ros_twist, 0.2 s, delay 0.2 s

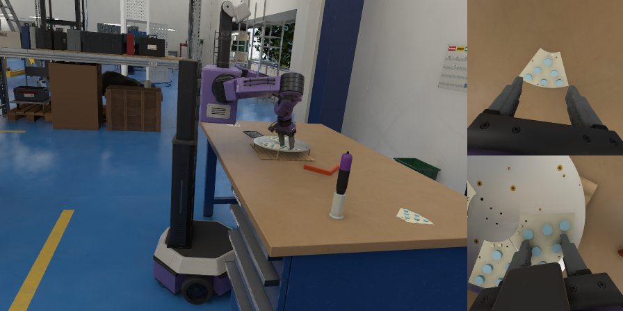R 405 -32 71, 24 23 -94, 69 -72 0, 50. L 467 639 100, 0 -1 -100, 23 97 0, 72. Base. Camera 53 -1746 523, 5 95 -29, 100 -2 8

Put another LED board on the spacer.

right_twist: {linear: {x: -0.001, y: 0.000, z: 0.006}, angular: {x: 0.00, y: 0.00, z: -0.02}}
right_gripper: {position: 0.065}
left_twist: {linear: {x: -0.002, y: 0.001, z: -0.074}, angular: {x: 0.00, y: 0.00, z: 0.00}}
left_gripper: {position: 0.072}
cmd_vel: {linear: {x: 0.000, y: 0.000}, angular: {z: 0.00}}
